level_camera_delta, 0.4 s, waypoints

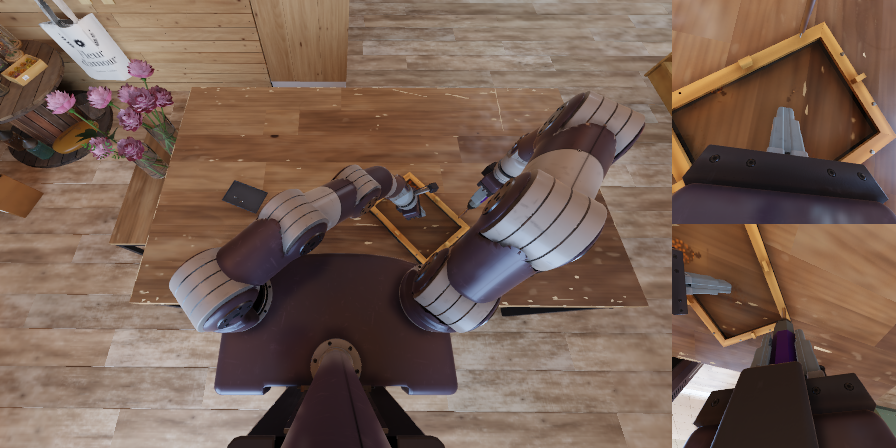R 446 722 385, 0 100 0, 86 0 50, 31. L 302 867 391, 58 82 0, 0 0 -100, 0. Base. Head 0 68. Camera 910, 0 93 37, 100 0 0

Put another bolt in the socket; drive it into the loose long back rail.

R500502501500499501469 L499502500500500500501 B500500500
